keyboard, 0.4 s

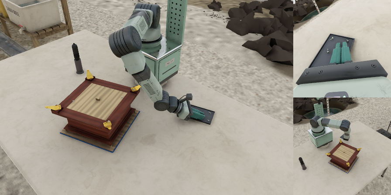R 266 802 818, 88 47 3, 4 0 -100, 6. Camera 1583, 0 64 77, 100 0 0

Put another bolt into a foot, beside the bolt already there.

> a4 r38 k2 q1 j1 x6
